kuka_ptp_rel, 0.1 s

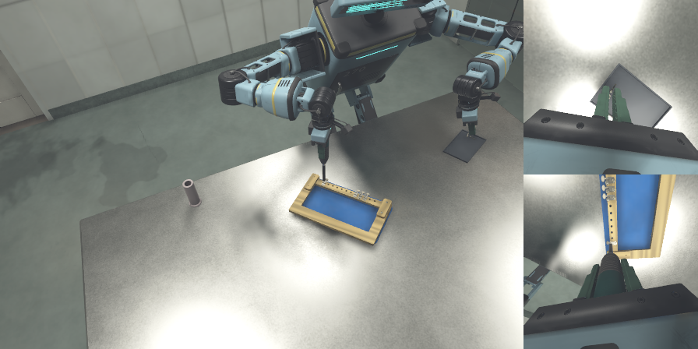R joints 148 69 -108 120 102 -91 1, 433 -336 182, 1 1 -100, 75 -66 0, 36. L joints 108 52 -90 123 63 -96 123, 458 267 39, 18 25 -95, 78 -62 -1, 8. Torso joints 348. Base. Camera 1320 -745 1197, -65 14 -75, 33 93 -12

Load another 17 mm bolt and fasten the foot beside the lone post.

R: GRIP(0.0)
L: PTP_REL {A1 -0.37, A2 -0.96, A3 -0.65, A4 0.18, A5 -1.92, A6 -1.65, A7 2.87}
L: GRIP(9.0)
